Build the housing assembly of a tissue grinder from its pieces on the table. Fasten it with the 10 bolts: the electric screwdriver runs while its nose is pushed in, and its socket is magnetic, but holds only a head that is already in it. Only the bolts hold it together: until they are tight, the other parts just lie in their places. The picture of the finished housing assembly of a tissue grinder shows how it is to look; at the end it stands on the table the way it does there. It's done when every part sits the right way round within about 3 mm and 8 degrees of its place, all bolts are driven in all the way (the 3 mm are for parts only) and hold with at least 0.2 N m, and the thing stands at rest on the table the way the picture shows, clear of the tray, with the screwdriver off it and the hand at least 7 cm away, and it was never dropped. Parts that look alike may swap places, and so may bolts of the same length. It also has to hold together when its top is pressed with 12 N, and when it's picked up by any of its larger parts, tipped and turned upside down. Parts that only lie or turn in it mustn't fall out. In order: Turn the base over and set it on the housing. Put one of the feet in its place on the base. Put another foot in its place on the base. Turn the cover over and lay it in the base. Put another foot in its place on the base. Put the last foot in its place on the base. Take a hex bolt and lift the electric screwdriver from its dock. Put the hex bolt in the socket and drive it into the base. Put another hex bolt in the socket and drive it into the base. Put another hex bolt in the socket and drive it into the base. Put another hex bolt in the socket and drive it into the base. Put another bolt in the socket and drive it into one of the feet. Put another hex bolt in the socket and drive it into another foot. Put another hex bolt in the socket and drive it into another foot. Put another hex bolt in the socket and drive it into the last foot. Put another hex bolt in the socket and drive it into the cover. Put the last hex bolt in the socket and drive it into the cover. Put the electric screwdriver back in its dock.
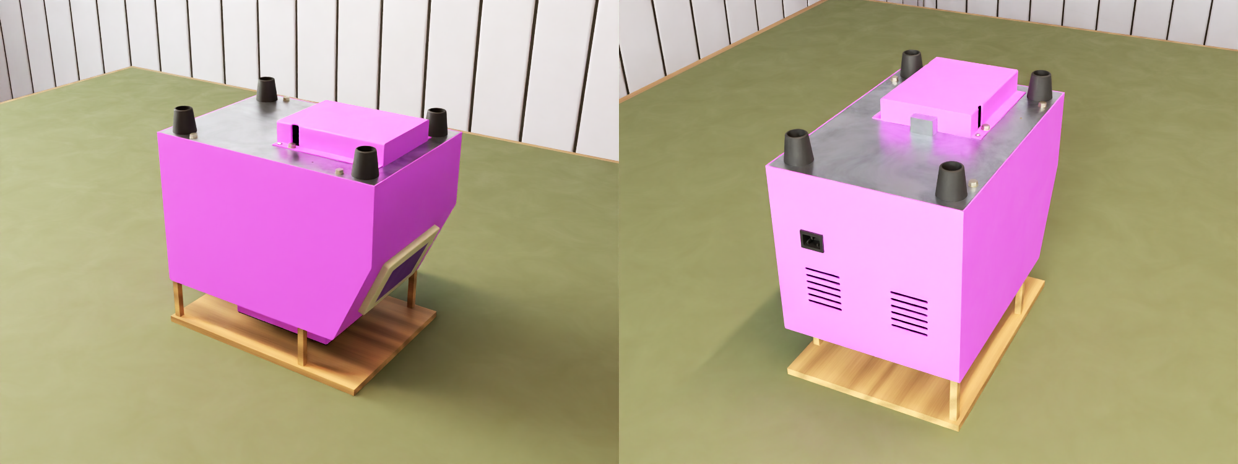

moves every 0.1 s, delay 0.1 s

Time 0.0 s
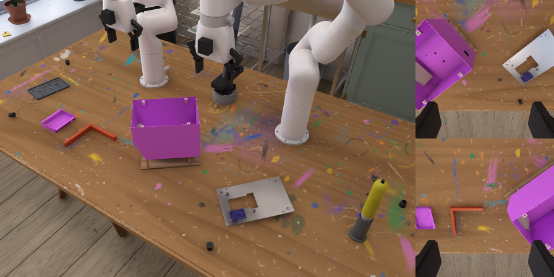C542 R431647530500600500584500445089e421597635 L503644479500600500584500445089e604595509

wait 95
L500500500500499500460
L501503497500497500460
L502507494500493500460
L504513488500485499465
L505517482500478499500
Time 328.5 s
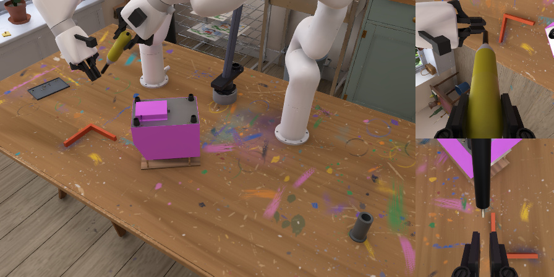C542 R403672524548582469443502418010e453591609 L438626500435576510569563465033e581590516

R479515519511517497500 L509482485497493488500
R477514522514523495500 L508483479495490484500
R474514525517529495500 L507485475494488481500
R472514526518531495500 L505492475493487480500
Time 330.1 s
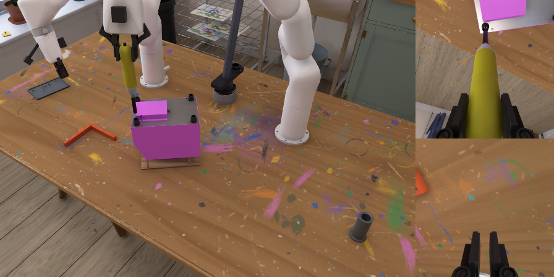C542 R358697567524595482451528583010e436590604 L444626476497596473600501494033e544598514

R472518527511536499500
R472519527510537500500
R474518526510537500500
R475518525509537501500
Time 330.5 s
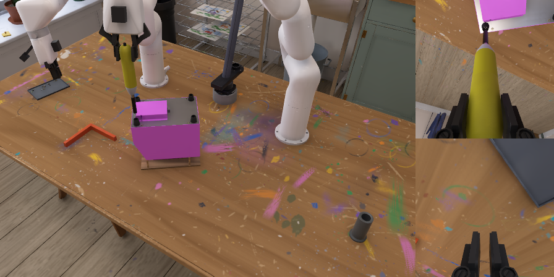C542 R347705579518597486501514599010e427591606 L444626476497596473600501494033e545598514

R474519526509537501500
R475522526507535501500 L500499500499500500500
R474523525506532501500e474508509
R479521521505525502500
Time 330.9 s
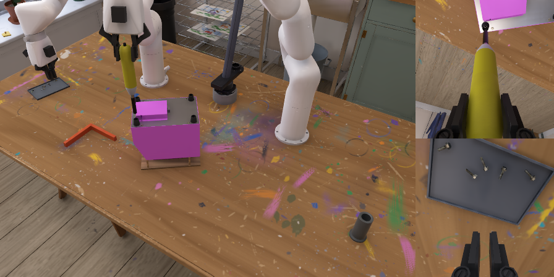C542 R336713590511599490550503586010e418594608 L444626476497596472600501494033e545598514

R483517516504519502500
R488512511502512501500
R492508508501506501500
R496504503
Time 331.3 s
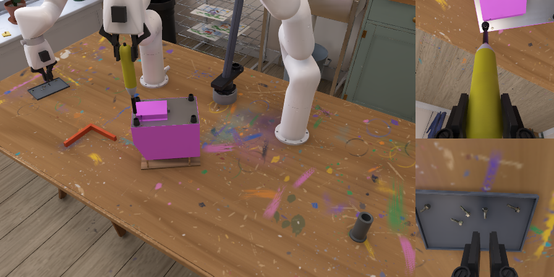C542 R329720596508599492570500572010e410597610 L444626476497596472600501494033e545598514

R499502501
hold
hold
hold
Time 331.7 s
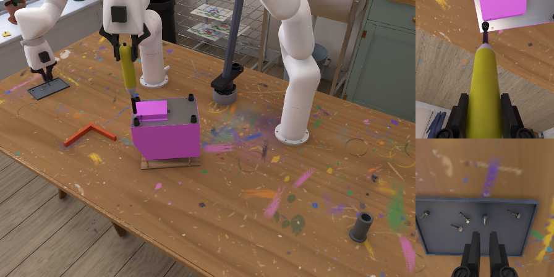C542 R329721597507599493570500571010e408597611 L444626476497596472600501494033e545598514

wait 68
R500501500
R500503500 L500501501
R500506500 L500505501
R500509500 L499508501
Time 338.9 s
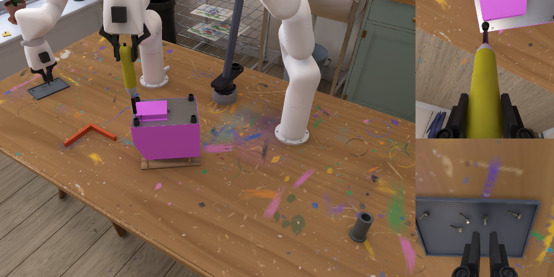C542 R329722596507599493570500571010e408597611 L444627476497596472600501494033e545598514

R500511500 L499509500
R500511500 L499508500
R501510500 L500508500
R501506500 L500506500
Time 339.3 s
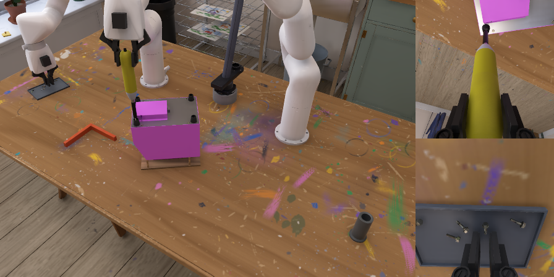C542 R329726596507599493570500571010e406599611 L444631476497596472600501494033e546597514

R501504501 L500505500
L500502500
R500502501 L500502500
R500502500500500499490
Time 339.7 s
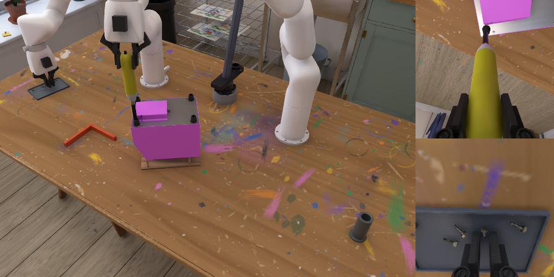C542 R329727597507599493570500571010e405599611 L444632476497596472600501494033e547597514

L501503500
R500502500500500500500
hold
R501499501
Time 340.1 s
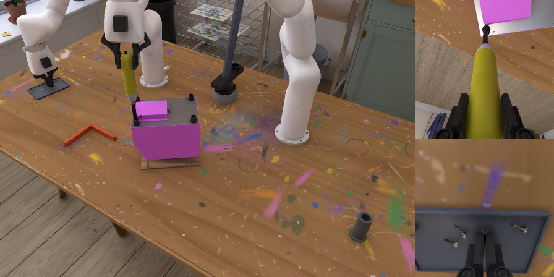C542 R329727596507599493570500572002e404599611 L444632476497596472600502494033e547597514

hold
R500501500
hold
hold
hold
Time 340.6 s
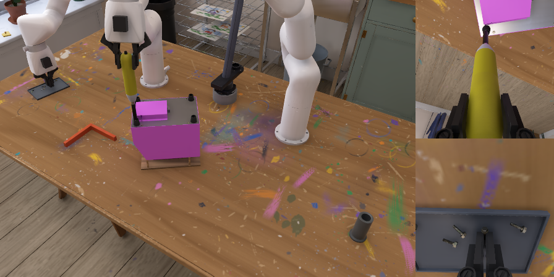C542 R329727597507599493570500571001e404599611 L444632476497596472600502494033e547597514

hold
hold
hold
hold
R500501500
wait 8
R500500500
R500498500 L500502500
R500493500 L500501500
R500488499500499500500 L501501500
R502483498499495500500 L502501500
R506479495498490499500
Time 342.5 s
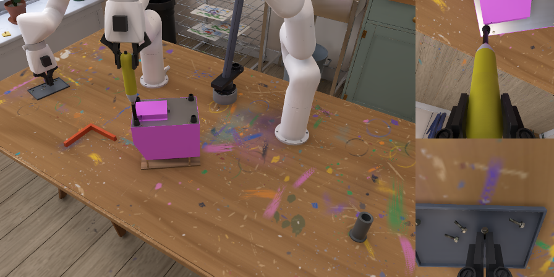C542 R329725596508599493570500572001e406598611 L444632476497596472600502494033e547597514

R509476492497484498500 L502501500
R512474486495477498500 L502501500
R516473483493471498500
R520473480491467498500 L500498500
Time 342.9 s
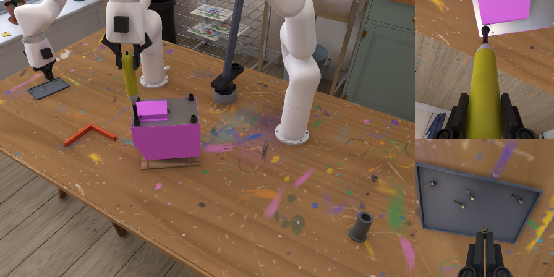C542 R333715593511599490552503586001e413595610 L445633476497596472600501494033e548596514

R525475477490464497500 L498499500
R526477476489463498500
R527479475488462499500 L498499500
R527480474487463499500
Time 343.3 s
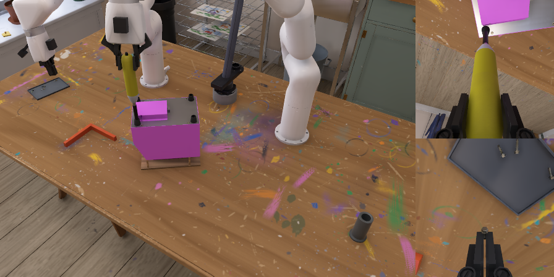C542 R342705584519597485505515599001e422592608 L444633476498596473600501494033e547597514

R527483472487464499500
R527484470486464500500
R527485470485464501500 L500498500
R527484470484465502500
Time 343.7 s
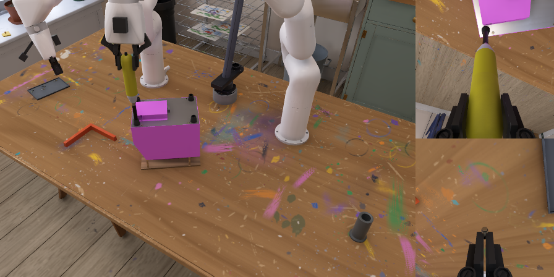C542 R355697572530593479451534580001e430591605 L444633476497596472600501494033e547597514

R527484470483465502500
R527485470482466502500
R528487471481466503500
R529487472480466504500
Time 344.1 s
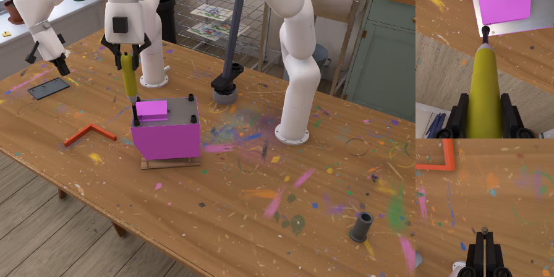C542 R364691561537589474422545543001e434590604 L444633476497596472600501494033e547597514

R528487472480467504500e511500495
R527486472479469504500
R529488471479469505500
R530489471478469505500
